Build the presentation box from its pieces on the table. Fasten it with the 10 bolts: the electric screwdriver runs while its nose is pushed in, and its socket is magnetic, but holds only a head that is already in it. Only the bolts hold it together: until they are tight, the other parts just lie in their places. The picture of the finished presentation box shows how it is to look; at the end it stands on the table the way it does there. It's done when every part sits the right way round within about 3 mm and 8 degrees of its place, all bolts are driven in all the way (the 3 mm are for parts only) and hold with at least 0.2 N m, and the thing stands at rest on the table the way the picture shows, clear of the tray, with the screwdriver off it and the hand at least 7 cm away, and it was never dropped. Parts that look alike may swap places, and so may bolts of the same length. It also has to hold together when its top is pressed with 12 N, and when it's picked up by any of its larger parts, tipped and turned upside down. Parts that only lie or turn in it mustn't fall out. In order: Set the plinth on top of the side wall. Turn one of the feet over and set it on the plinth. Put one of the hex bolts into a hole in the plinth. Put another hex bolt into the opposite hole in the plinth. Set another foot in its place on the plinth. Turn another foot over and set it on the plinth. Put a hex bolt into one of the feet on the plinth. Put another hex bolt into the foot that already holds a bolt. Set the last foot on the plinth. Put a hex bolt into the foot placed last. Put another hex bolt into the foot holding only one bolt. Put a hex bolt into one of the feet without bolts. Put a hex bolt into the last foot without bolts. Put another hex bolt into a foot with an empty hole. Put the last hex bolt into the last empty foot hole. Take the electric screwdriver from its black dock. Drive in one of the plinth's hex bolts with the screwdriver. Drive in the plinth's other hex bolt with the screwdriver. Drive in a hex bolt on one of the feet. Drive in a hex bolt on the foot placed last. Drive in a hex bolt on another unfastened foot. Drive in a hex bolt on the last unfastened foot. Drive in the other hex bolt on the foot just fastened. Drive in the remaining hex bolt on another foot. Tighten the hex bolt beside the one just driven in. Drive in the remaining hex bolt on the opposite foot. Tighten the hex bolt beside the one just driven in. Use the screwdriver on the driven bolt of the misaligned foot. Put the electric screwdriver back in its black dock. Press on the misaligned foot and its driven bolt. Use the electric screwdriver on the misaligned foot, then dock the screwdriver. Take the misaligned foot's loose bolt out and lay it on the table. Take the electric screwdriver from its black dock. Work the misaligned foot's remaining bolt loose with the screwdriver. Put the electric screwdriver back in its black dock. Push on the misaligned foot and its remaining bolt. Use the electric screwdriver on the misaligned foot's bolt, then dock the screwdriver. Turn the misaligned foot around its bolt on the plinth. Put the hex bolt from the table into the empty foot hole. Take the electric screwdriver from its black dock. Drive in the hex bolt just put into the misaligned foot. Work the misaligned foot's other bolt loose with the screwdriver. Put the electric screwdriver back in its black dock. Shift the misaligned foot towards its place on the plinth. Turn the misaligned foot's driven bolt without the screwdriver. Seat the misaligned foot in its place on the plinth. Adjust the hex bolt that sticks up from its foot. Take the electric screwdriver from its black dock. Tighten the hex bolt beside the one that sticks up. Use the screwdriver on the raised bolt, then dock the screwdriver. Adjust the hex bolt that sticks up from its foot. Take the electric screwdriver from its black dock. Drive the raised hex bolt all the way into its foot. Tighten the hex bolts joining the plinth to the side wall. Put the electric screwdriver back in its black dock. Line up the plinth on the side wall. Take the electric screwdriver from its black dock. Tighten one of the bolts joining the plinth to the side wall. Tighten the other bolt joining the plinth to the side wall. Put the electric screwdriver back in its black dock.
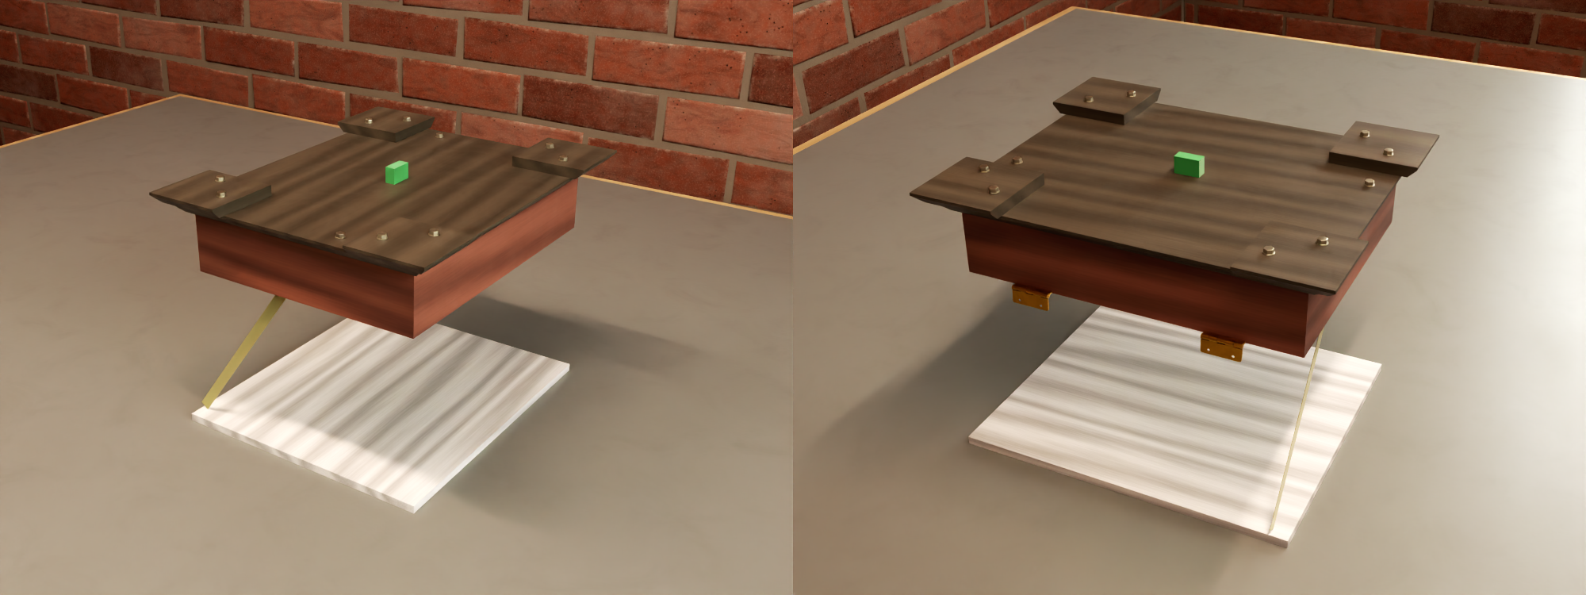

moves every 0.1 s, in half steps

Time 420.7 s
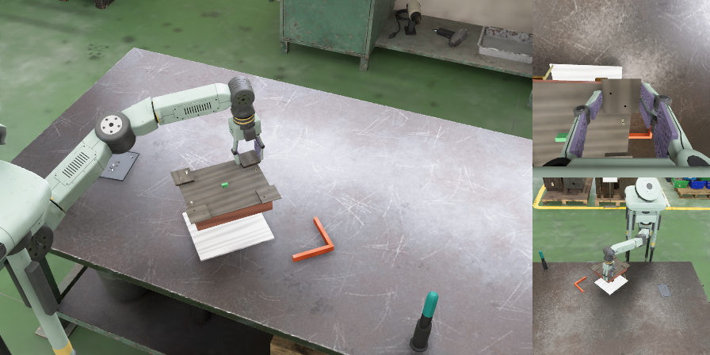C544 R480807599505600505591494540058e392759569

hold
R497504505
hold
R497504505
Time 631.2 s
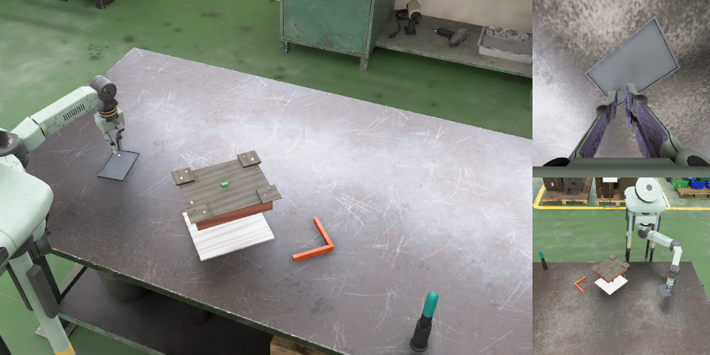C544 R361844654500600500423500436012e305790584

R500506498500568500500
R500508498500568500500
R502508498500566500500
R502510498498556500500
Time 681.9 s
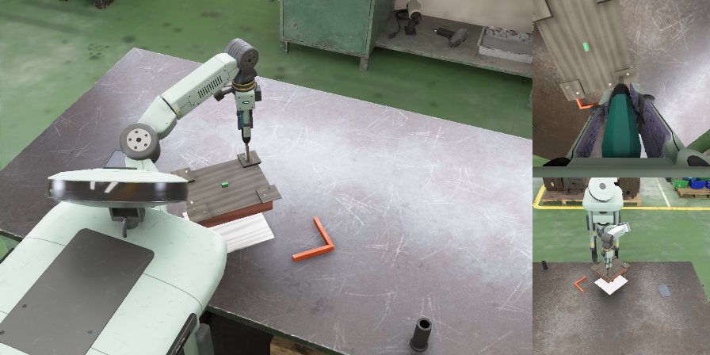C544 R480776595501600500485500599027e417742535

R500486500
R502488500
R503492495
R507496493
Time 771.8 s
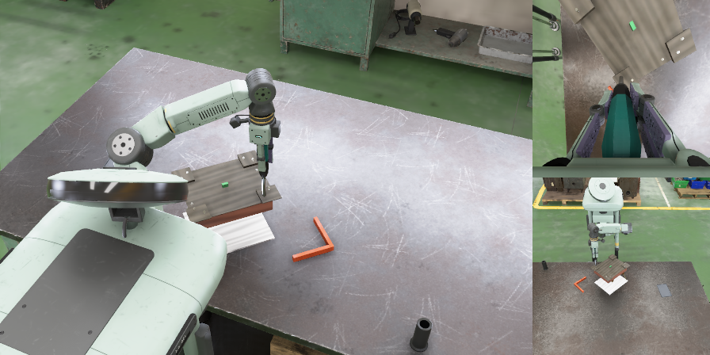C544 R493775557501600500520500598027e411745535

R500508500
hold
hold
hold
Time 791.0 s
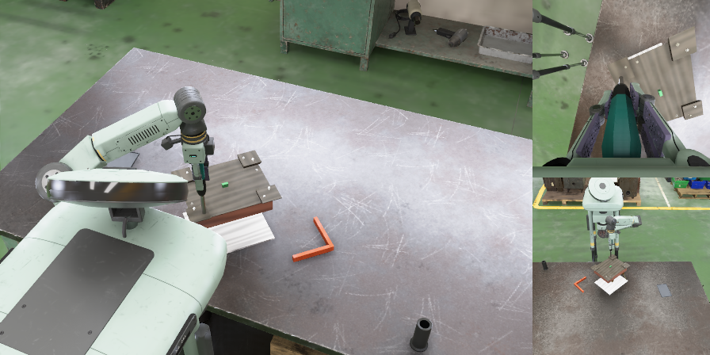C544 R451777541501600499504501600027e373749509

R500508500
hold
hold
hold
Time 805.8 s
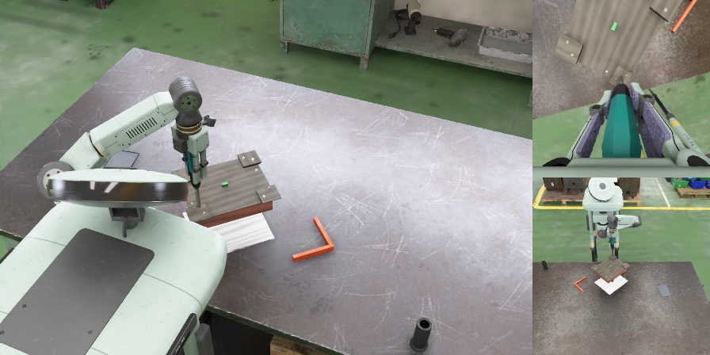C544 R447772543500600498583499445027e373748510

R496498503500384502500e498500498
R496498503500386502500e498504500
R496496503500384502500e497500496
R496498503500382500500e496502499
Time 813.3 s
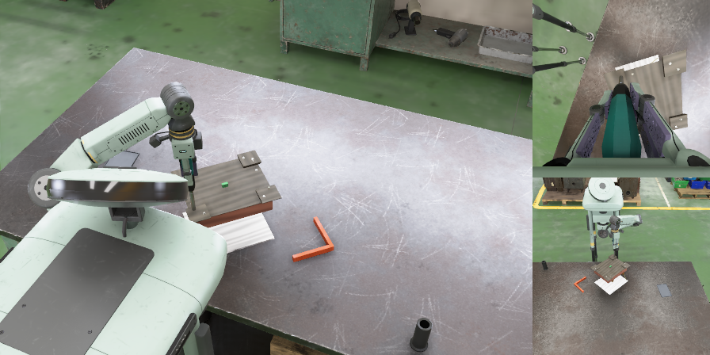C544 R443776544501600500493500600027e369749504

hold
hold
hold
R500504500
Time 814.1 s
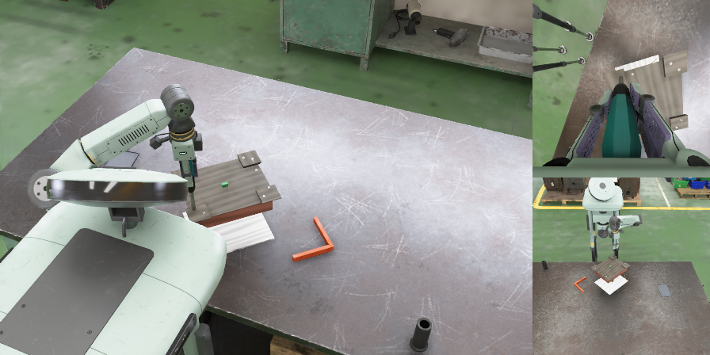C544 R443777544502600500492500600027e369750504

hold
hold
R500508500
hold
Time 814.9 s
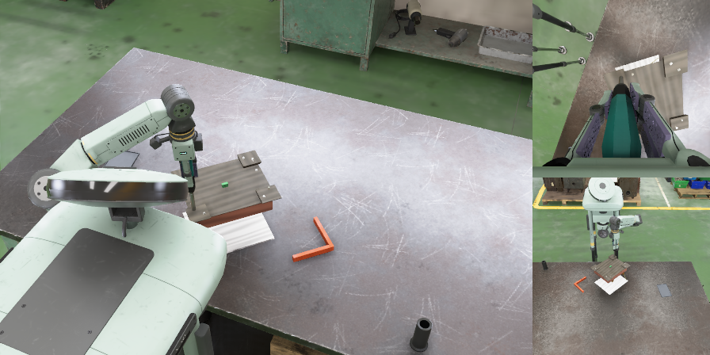C544 R443777544501600500492500600027e369750504

R500498502
R500492502
R500492500e501508508
R500494500500514500500e501508508
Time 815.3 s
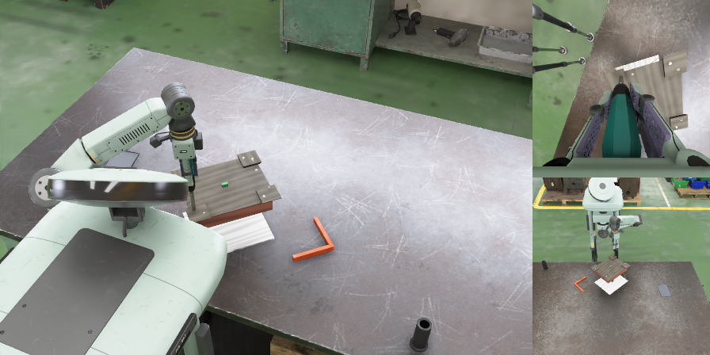C544 R443776544501600500493500600027e369750505

R500496500500554500500e501504504
R500500500500590500500e498504502
R500500500502610500500e499510508
R500498500500612500500e499508508
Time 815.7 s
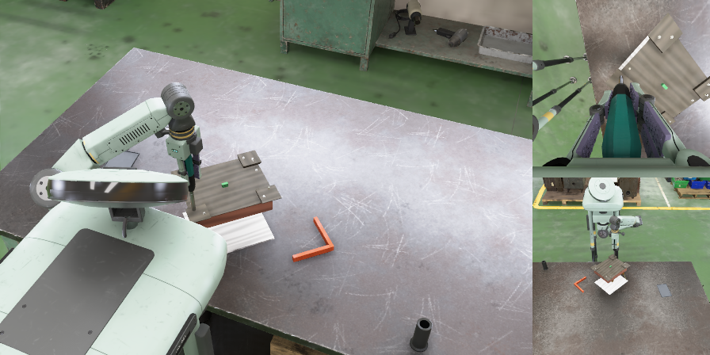C544 R443776544501600499553500585027e369751506

R500500500500612500500e501502504
R500500500500614500500e499494496
R500498500502614500500e500498498
R498498500500614500500e502496498
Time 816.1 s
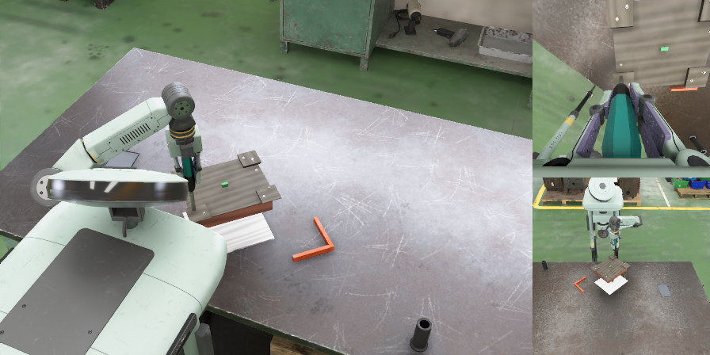C544 R443776544501600499598499521027e369751507

R500498500500612500500e502500502
R500498500500614500500e500500502
R500498500502612502500e500500502
R498498500500612500500e499494496
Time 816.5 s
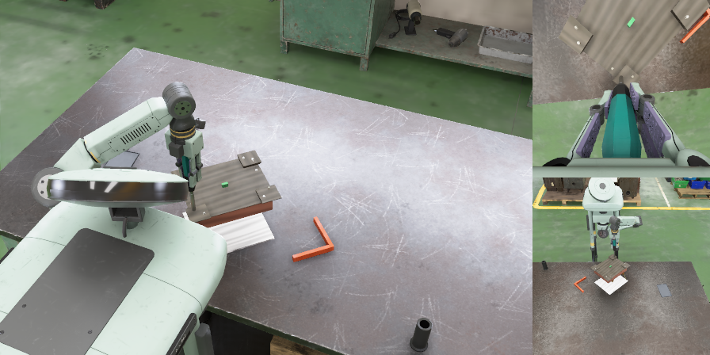C544 R443776544500600499583499444027e370752507

R498498500500612500500e500496498
R498498500500614500500e501502504
R500498500502612502500e502500502
R500498500502612502500e502496498
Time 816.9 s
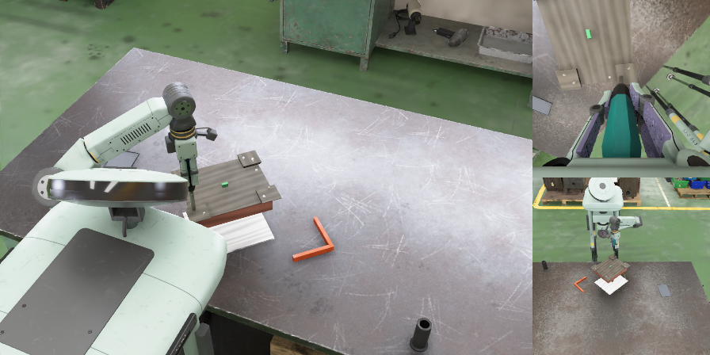C544 R443776544500600499517499401027e370752507

R500498500500612502500e501494496
R500498502500612502500e501492494
R500498502500612500500e499496496
R500498500502612500500e498504502
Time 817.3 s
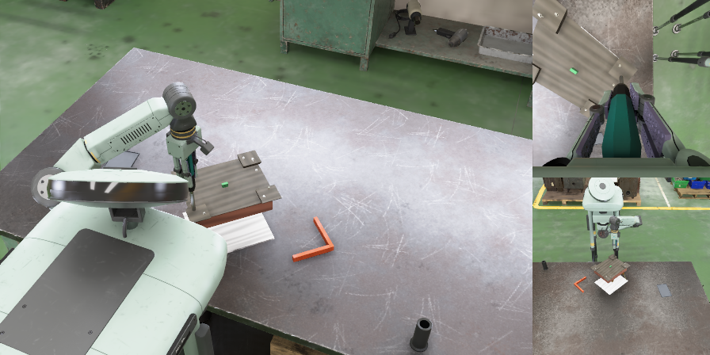C544 R443776544500600499442499419027e370751507

R500498500502612500500e498502500
R500498500502614502500e499498496
R500498500500612502500e499496496
R500498500502612500500e498502500
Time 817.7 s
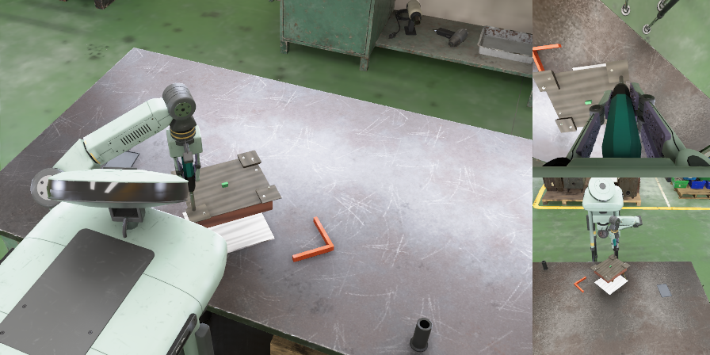C544 R443776544500600500401500487027e370751507

R500498500500612500500e497498496
R500498500502612500500e498506502
R500498500502612502500e500516512
R500498500500600502500e500516514
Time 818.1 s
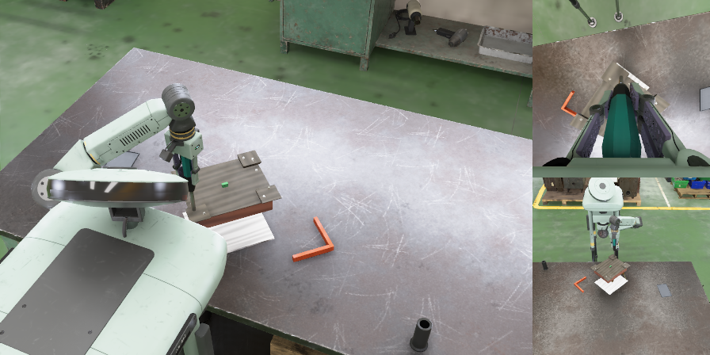C544 R443776544501600500421500561027e369753508

R500498502500560500500
hold
R500498500
hold
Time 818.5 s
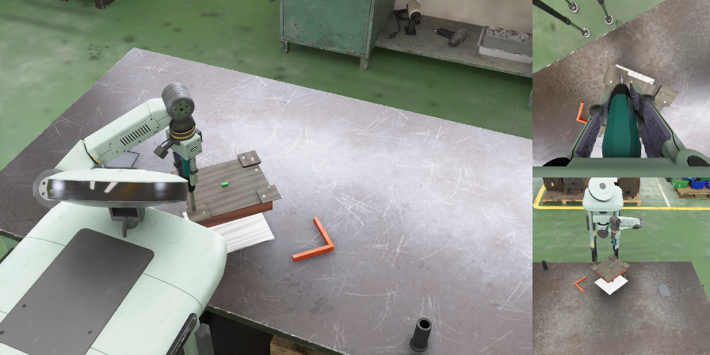C544 R443776544501600500433501574027e370755509

hold
R500506500
R500514500e495504495
R500506500
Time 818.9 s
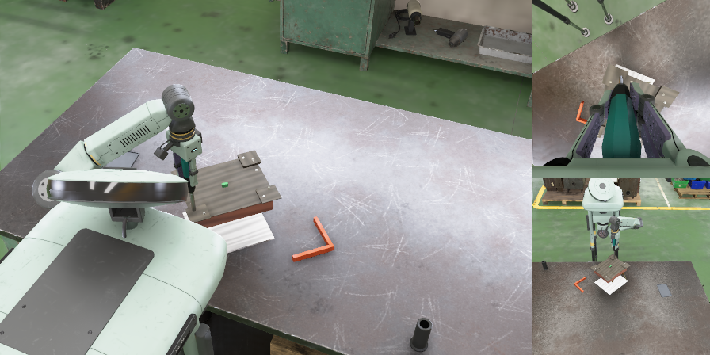C544 R443777544501600500432500574027e369755509

R500492502
R500492502
hold
R500498500
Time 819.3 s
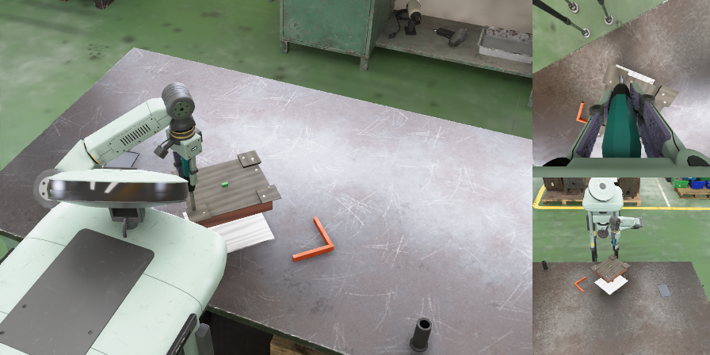C544 R443776544501600500432501574027e370754509

R500500500
R500508500
R500514500
R500506500
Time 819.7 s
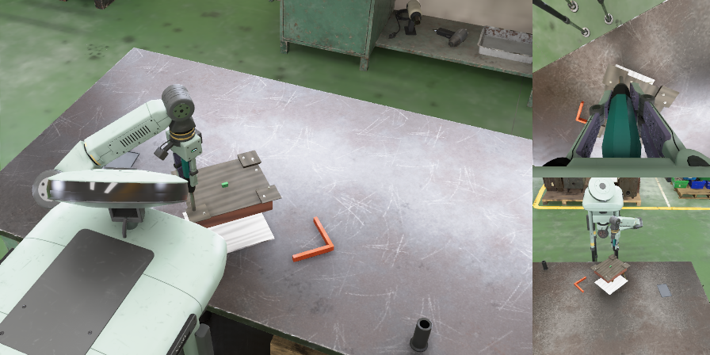C544 R443777544501600500432501573027e369755509

R500492500
R500492500
R500498502
hold
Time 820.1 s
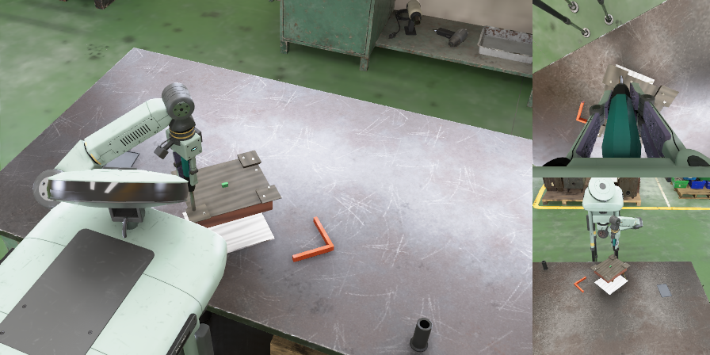C544 R443776544501600500432501574027e370755509

R500500500
R500508500
R500516500
R500506502
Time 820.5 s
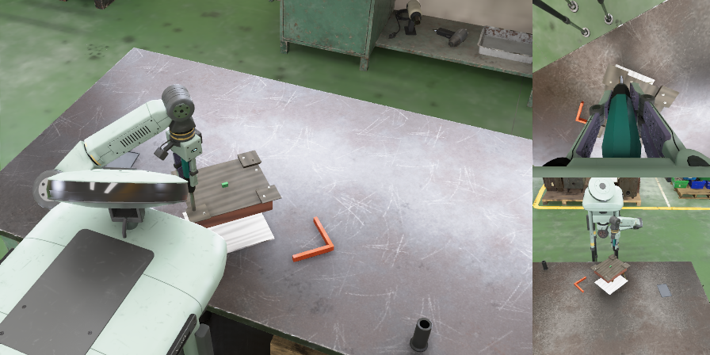C544 R443777544501600500432501573027e369755509

R500490502e501490496
hold
R500498500502502500500
R500500500
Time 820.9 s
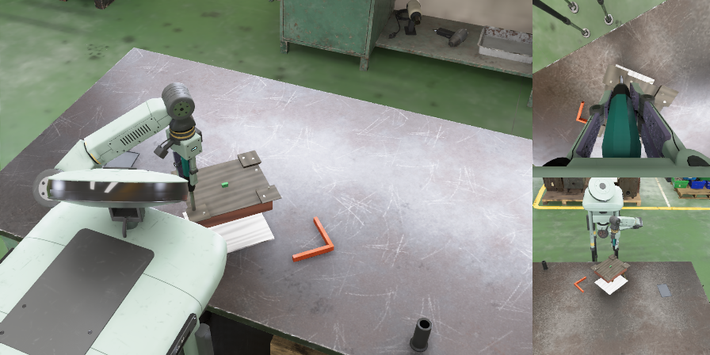C544 R443776544501600500433501574027e370754509

R500500500
R500510500
R500516500
R500508500
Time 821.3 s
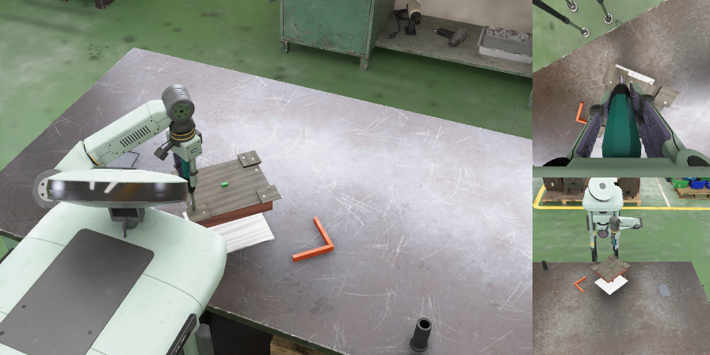C544 R443777544501600500432500573027e369755509

R500492502
R500490500
R500498500
R500498500
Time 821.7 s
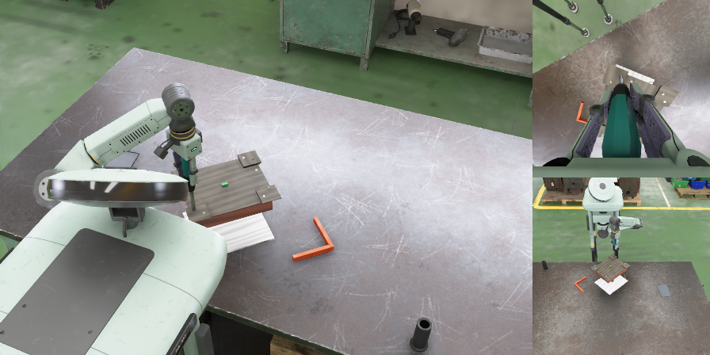C544 R443776544501600500433500574027e370755509

hold
hold
hold
hold
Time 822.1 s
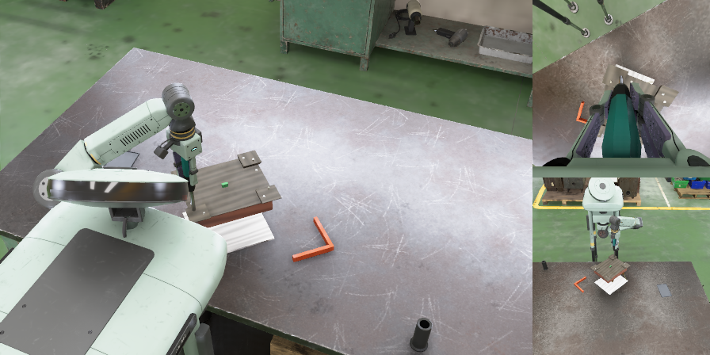C544 R443776544501600500433501574027e370755509

R500496500
R500494500
R500490500
R500486500
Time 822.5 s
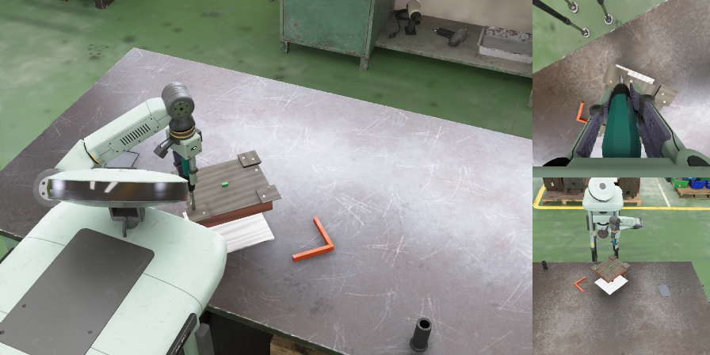C544 R443775544501600500433500574027e370754509

hold
R500496500
hold
hold
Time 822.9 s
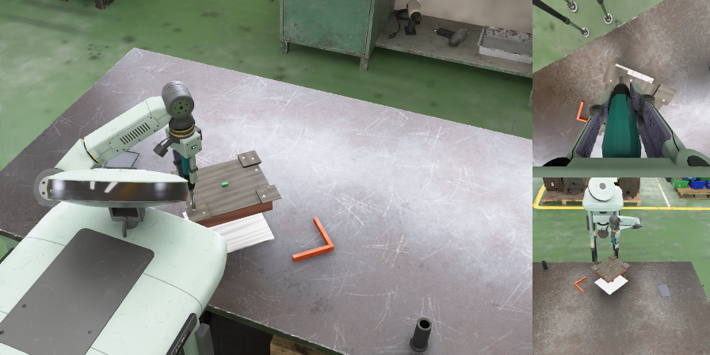C544 R443774544501600501433500574027e370754509

hold
hold
hold
hold
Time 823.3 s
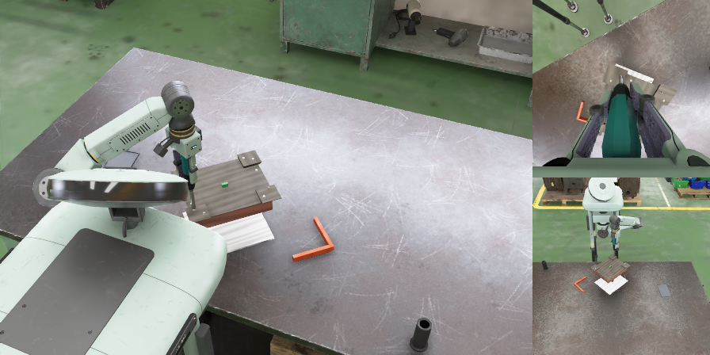C544 R443774544501600501433500574027e370754509

hold
hold
hold
hold
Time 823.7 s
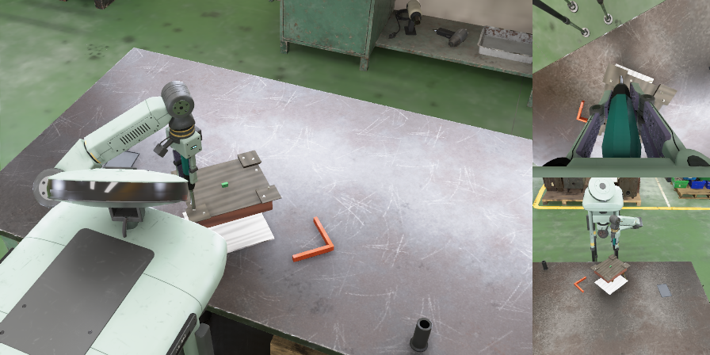C544 R443774544501600501433500574027e370754509

hold
hold
hold
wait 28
R500494500500496500500
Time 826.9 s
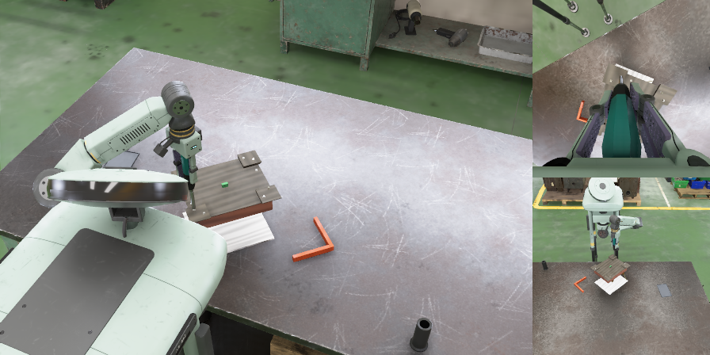C544 R443774544501600501433500574027e370754509

R502490500500490500500
R504486501500468500500
R509486503500442500500e508472488
R513490506500416500500e513482502
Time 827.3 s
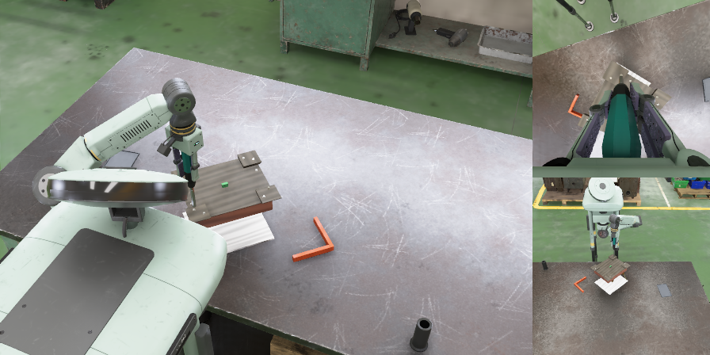C544 R444772545501600501418500557027e371750507

R519494507500398500500e515492516
R526498510500386500500e520490521
R535498512500382500500e524490524
R541500515500382500500e531488527
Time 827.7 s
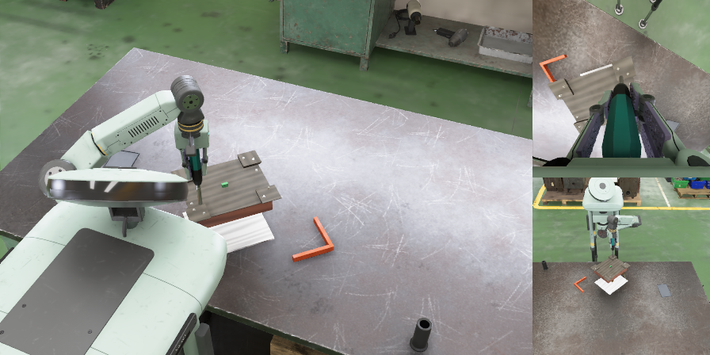C544 R449772546500600500401500484027e375748511

R547498516500382500500e535482526
R552498519502382500500e540482530
R558498520502382500500e543472523
R561500522500382500500e546472522
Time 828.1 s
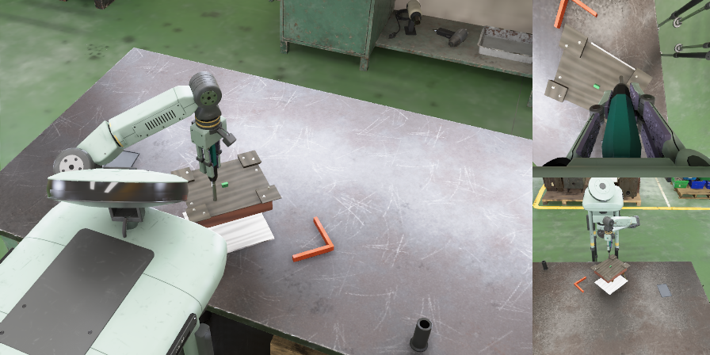C544 R460772550499600500446499416027e384743517

R563498522500382500500e551478528
R565496523502380500500e553494540
R565496525502382500500e556502543
R563496526502382500500e556508543
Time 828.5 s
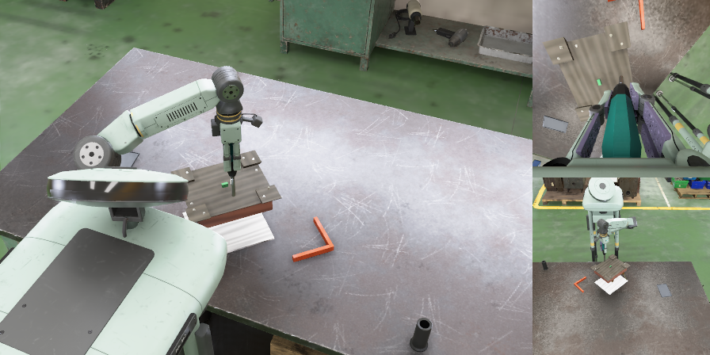C544 R473772555499600499526499403027e395741524

R563498526502380500500e557504537
R559498522502382500500e553496527
R556498519500384500500e549496524
R552498517500384500500e547504524
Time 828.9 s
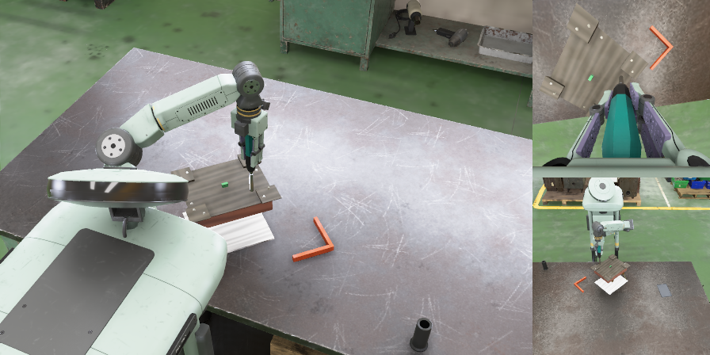C544 R486772560499600498590499455027e407741531

R546498519502384500500e545506523
R539498516502384502500e537500514
R535496512502382500500e532500511
R528498509502382500500e525496504
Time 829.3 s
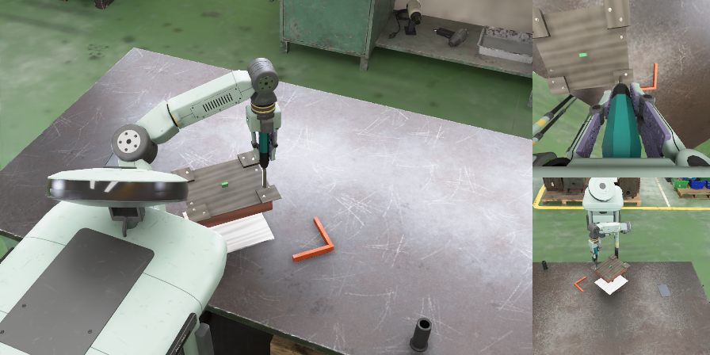C544 R495771563500600498594500535027e415741534

R521500506500382500500e519500505
R515498506500384502500e515500506
R511498504502396502500e511500504
R509498503502416500500
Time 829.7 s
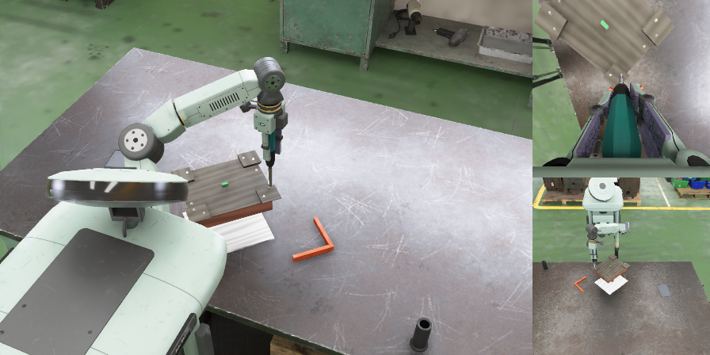C544 R498772564500600499539501592027e418741535

R504496501502444500500
R500496500500470500500
R500498500500488500500
hold
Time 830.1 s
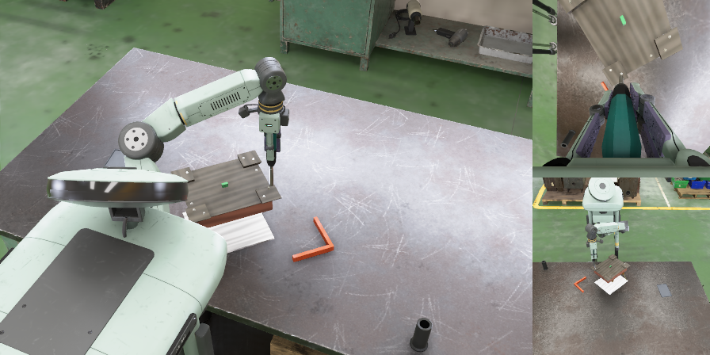C544 R499772565500600500513500599027e419739534

R500498500
hold
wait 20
R500498498
R497498494
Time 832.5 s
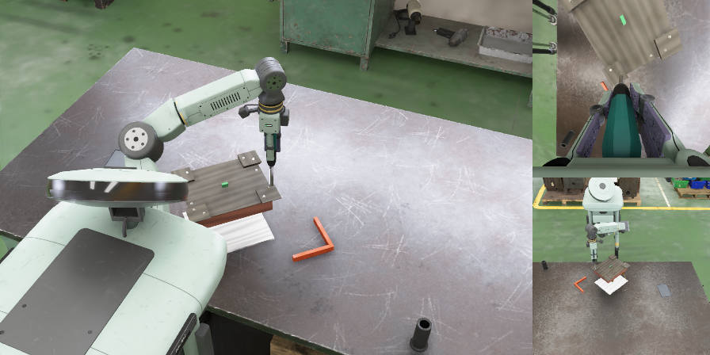C544 R499772564500600500513500599027e419739534

R494500489
R489502482
R488504478500500498500
R489508484
